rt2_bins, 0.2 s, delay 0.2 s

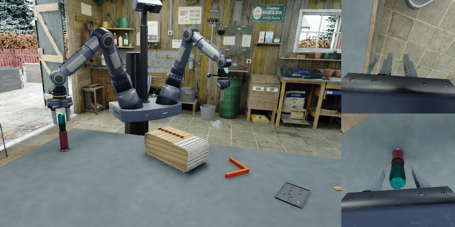R 212 -595 169, 0 0 -100, -41 91 0, 62. L 452 298 254, 0 0 -100, -85 53 0, 24. Base. Camera 1524 -759 567, -81 52 -28, 53 85 3

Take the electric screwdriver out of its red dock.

0 127 128 124 128 128 128 112 128 128 128 128 128 128 200 128 128 128
